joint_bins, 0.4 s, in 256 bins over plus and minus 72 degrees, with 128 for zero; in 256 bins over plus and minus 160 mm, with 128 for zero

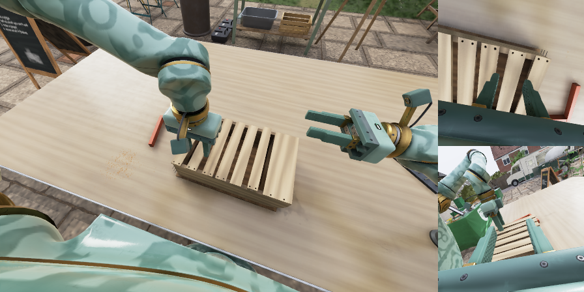R joints 54 56 -48 112 -45 54 -85, 473 -100 201, 0 100 0, 99 0 -17, 50. L joints 135 35 -122 132 -99 76 -116, 387 142 110, -3 1 -100, 3 100 1, 40. Torso joints 201. Base. Head 18 57. Camera 196 21 460, 52 17 -84, 31 -95 0

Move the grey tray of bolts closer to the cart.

128 128 128 128 128 128 128 117 130 129 129 128 130 130 126 113 128 128 128 128 128 128
